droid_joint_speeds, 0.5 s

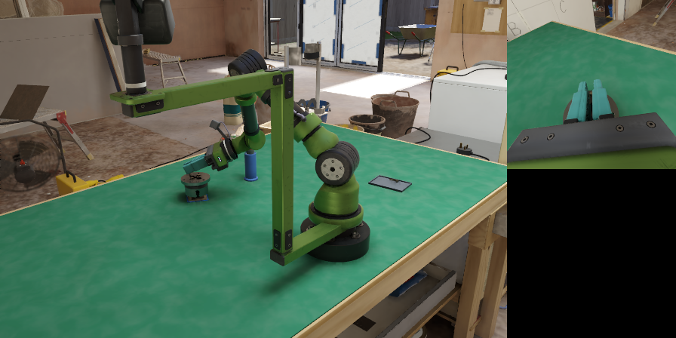R joints -23 45 -39 117 90 92 9, 496 87 96, 60 70 -39, 76 -65 0, 11. Camera -605 806 596, 69 -62 -37, -67 -74 -3

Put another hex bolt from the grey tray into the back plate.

[0.26, 0.12, 0.24, 0.04, -0.02, 0.45, -0.47, 1.00]
